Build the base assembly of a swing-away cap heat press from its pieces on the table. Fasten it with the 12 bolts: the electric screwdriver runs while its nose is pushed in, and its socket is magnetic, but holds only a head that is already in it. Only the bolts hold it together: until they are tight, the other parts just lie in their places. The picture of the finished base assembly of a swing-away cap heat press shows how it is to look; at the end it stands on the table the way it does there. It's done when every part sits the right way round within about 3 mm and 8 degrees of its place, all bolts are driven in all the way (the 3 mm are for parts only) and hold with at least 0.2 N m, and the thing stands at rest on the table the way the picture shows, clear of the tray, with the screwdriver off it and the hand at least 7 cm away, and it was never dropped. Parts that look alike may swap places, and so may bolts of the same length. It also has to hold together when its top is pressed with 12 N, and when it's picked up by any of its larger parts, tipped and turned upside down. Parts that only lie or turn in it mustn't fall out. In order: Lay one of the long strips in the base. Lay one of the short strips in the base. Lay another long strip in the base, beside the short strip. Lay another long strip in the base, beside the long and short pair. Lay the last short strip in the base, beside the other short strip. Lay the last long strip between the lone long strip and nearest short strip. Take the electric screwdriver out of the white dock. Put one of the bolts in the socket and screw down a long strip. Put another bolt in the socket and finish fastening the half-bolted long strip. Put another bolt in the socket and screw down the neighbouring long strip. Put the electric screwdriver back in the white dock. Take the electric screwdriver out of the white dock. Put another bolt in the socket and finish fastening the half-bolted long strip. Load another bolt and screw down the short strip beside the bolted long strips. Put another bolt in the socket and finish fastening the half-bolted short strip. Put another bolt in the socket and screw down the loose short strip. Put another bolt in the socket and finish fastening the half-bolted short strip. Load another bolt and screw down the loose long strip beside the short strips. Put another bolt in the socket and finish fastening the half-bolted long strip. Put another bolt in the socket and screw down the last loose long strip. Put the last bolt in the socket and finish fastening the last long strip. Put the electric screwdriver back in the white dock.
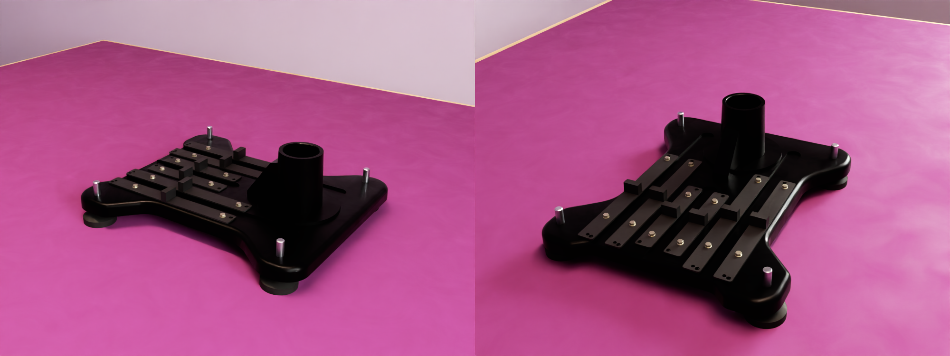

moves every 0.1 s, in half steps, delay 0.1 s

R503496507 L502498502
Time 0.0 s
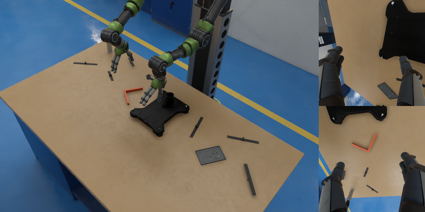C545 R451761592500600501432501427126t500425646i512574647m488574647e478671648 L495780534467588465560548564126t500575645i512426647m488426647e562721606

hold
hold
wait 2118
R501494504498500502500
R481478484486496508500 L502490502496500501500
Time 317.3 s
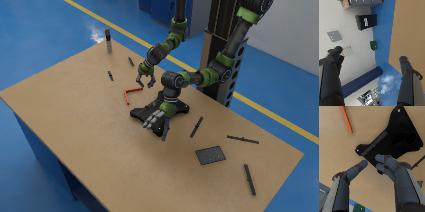C545 R485775563497600501599503515018t500482646i512516647m488517646e534737644 L502741446455547424548584523126t500575645i512426647m488426647e581727537

hold
hold
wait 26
R497502504498504500500 L504500501
R491512506491516496500 L514506501502502498500
R482522511485530493500 L526514501503504494500
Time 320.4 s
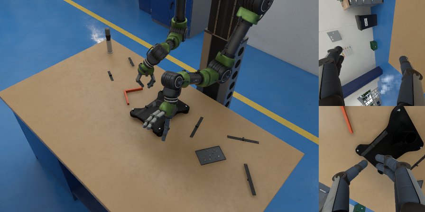C545 R485776563498600501599502514018t500482646i512516647m488517646e534737644 L502741446455547424548584524126t500575645i512426647m488426647e581727537

R475526512481538490500 L539522499506504491500
R473528513481540490500t500494500i500506500m500506501 L551530498508506489500t500494500i500506500m500506500
R473526513480540490500t500486500i500515500m500515501 L562536496510508488500t500488500i500512500m500512500
R473526513479542492500t500480500i500521500m500521500 L570542497511510486500t500488500i500512500m500512500
R473526513481542492500 L574544498511510484500t500489500i500511500m500511500
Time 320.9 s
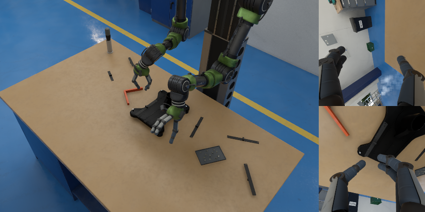C545 R480782565503599486599495485033t500474646i512524647m488524647e536737645 L512747445455555429556579526116t500567646i512434647m488434647e585729537

R475524516481542492500 L576546498513510484500t500489500i500511500m500511500
R475524516481542492500 L576546498513508486500t500489500i500511500m500511500
R474524517481542492500 L576548498513508486500t500489500i500511500m500511500
R472524517481542492500 L574546496511510484500t500489500i500511500m500511500
R472522517481540492500 L574546494511510484500t500489500i500511500m500511500
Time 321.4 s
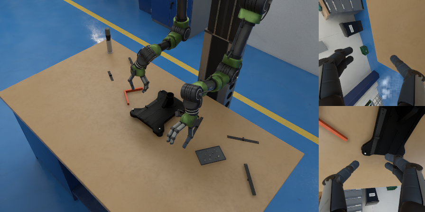C545 R474787567502596471588484456060t500461646i512538647m488538646e537737647 L528758444457566438566569528084t500551646i512450647m488450647e592731539

R472522517483540493500 L574546494511510484500t500494500i500505500m500505500
R474522517483542493500 L574546494511508484500t500492499i500506499m500506499
R474522519483542493500 L574546494511508484500t500482497i500514498m500514498
R474522519481542492500 L574546494511508484500t500472493i500522496m500522496
R474520521481542492500 L574544494511510484500t500501500i500501500m500501500
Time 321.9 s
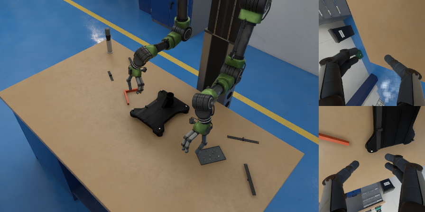C545 R467792571497591458569472434060t500461646i512538647m488538646e539737647 L545769443462576447576558528053t500534644i512464646m488464646e597732539

R474520521483542493500 L576546496513510484500
R474520521483542493500 L575546500513510486500i500489502m500489502
R473518523483542493500 L575546502513510486500
R475518524483542493500 L575544504513510484500
R475518526483542493500 L575544504513508484500
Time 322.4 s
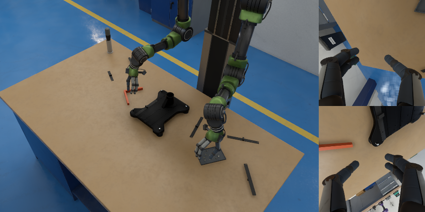C545 R461797575486585448543458420060t500461646i512538647m488538646e541736647 L561780442467585458584547527059t500539645i512462646m488462646e601733539

R475518526483542493500 L573544504513508484500
R475518526483542493500 L575544502513510486500
R477516526485542491500 L575542500513510486500
R477514526485542493500 L573544500513510486500
R476514528485542493500 L574544498513508484500
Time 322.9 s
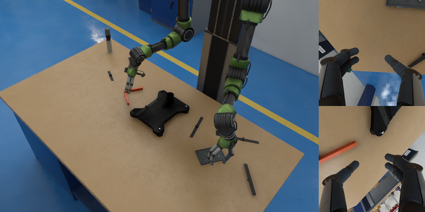C545 R455801580474579445513446417060t500461646i512538647m488538646e542736646 L578790443474592470591534525060t500539645i512462646m488462646e604733537

R476514530485544493500 L574544496511508484500
R476514530485544493500 L574542494511508484500
R476512532485544493500 L574542496511510486500
R478512532485542493500 L576542496511510486500
R477512534485542493500 L578540497511510486500
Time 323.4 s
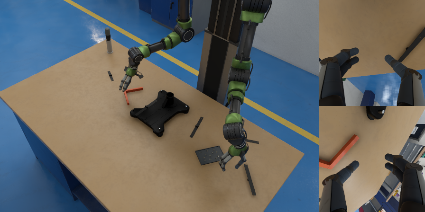C545 R449804586460574447483437424060t500461646i512538647m488538646e542736645 L594800441482596480595522520060t500539645i512462646m488462646e606732533

R477512534485542493500 L578540499511510486500
R477512534485544493500 L578540499511512486500
R477510534485544493500 L577540500511512486500
R477510536485544493500 L577538504511512486500
R479510537487542493500 L574534506511512486500
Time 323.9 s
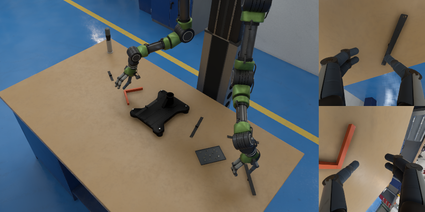C545 R444806594447571454457430442060t500461646i512538647m488538646e543736644 L612810441491599490599510513060t500539645i512462646m488462646e608730527

R481510537487542493500 L568532507510510488500
R480510539487542493500 L557528509510510490500
R480510539485544493500 L547524509509508494500
R480510541485544493500 L535522509507508495500
R482510539487544493500 L527520507505504495500
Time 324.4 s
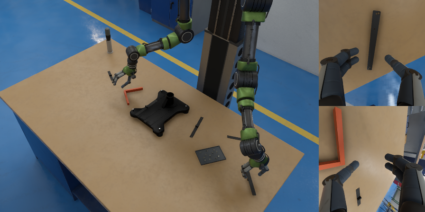C545 R439809602437570466438428467060t500461646i512538647m488538646e542736643 L625817442498600499600502506060t500539645i512462646m488462646e611727522

R484510542487542493500 L517518505
R487508538489538494500 L509516504500502498500
R491506525491526496500 L504510503
R498502512496512499500
hold
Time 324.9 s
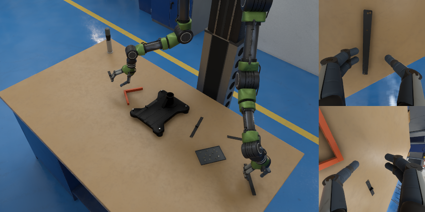C545 R436811610432570478430429492060t500461646i512538647m488538646e542737642 L628821443500600500600500504060t500539645i512462646m488462646e612726519

L500498502
hold
hold
R500500502
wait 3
R498500510496510497500
R494502523493524497500
